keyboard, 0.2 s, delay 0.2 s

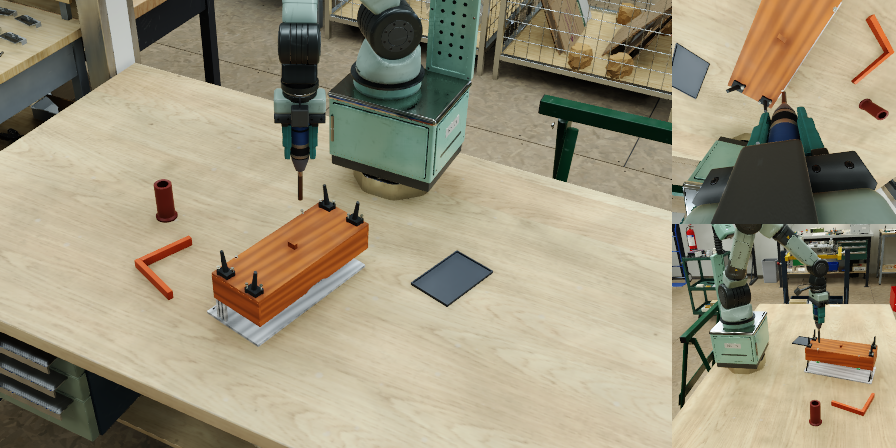R -67 967 1503, -2 100 -1, -100 -2 -3, 37. Camera 1239, 0 61 80, 100 0 0

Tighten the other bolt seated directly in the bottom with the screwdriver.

> x10
